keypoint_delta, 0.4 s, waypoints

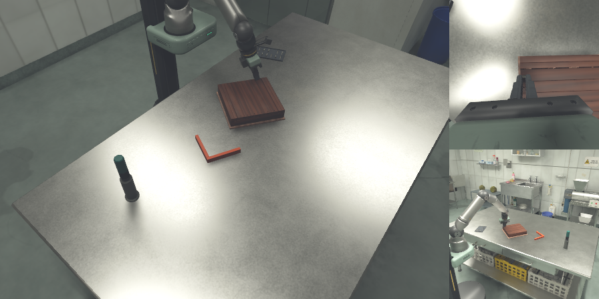R 141 865 1188, 30 95 3, 30 -6 -95, 6. Base. Camera 933, 0 75 66, 100 0 0

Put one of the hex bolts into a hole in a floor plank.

R500504500498500505501499495
